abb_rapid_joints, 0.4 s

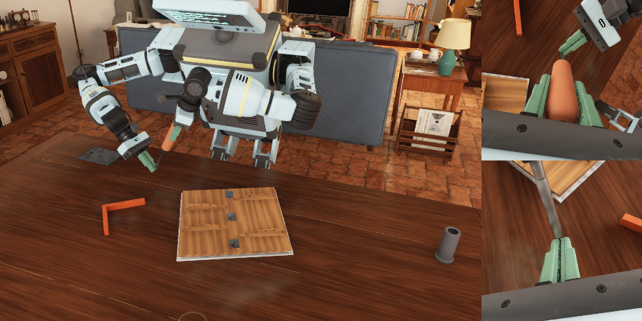R joints 97 61 -86 118 -82 40 -35, 454 -140 68, 12 71 -69, 98 -17 0, 2. L joints 117 21 -75 99 -79 77 13, 471 -38 226, -8 -49 -87, -88 -36 29, 32. Torso joints 370. Base. Camera 1484 552 784, -82 -29 -50, -34 94 1
T_ROB_R: MoveAbsJ [97.1,61.2,-86.4,118.1,-82.3,40.1,-35.3], vmax, fine, tool0;
T_ROB_R: g_MoveTo 1.6;
T_ROB_L: MoveAbsJ [116.6,21.5,-74.7,98.6,-79.2,76.9,13.0], vmax, fine, tool0;
T_ROB_L: g_MoveTo 31.8;
Set_torso [369.6];
Set_base [0.0,0.0,0.0];

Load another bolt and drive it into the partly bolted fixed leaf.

T_ROB_R: MoveAbsJ [97.1,61.2,-86.4,118.1,-82.4,40.1,-35.2], vmax, fine, tool0;
T_ROB_R: g_MoveTo 0.4;
T_ROB_L: MoveAbsJ [116.9,21.5,-75.2,98.6,-78.8,76.5,22.6], vmax, fine, tool0;
T_ROB_L: g_MoveTo 0.4;
Set_base [0.0,0.1,0.0];
